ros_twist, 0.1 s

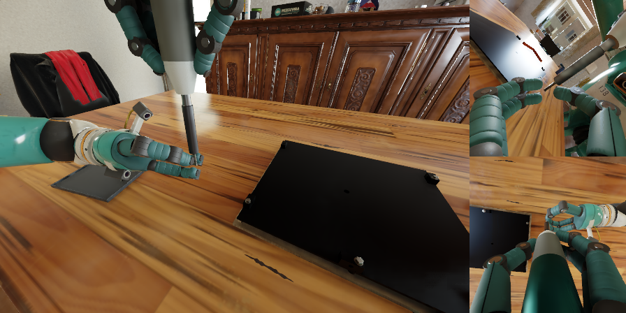R 392 34 995, 1 3 -100, 35 94 3, 24, tips 0 -22 145, 12 19 146, -12 18 147. L 388 34 867, -31 -95 -3, -65 19 73, 14, tips 0 17 130, 12 -15 130, -12 -15 131. Base. Camera 194 -6 1003, 84 -6 -54, -7 -100 0

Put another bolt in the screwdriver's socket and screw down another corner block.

right_twist: {linear: {x: 0.000, y: 0.000, z: 0.000}, angular: {x: 0.00, y: 0.00, z: 0.00}}
right_gripper: {position: 0.008}
right_thumb: {thumb_x: 0.000, thumb_y: 0.000, thumb_z: 0.000}
right_index: {index_x: 0.000, index_y: 0.000, index_z: 0.000}
right_middle: {middle_x: 0.000, middle_y: 0.000, middle_z: 0.000}
left_twist: {linear: {x: 0.003, y: 0.021, z: -0.003}, angular: {x: 0.00, y: 0.00, z: 0.00}}
left_gripper: {position: 0.015}
left_thumb: {thumb_x: 0.000, thumb_y: 0.000, thumb_z: 0.000}
left_index: {index_x: 0.000, index_y: 0.000, index_z: 0.000}
left_middle: {middle_x: 0.000, middle_y: 0.000, middle_z: 0.000}
cmd_vel: {linear: {x: 0.000, y: 0.000}, angular: {z: 0.00}}
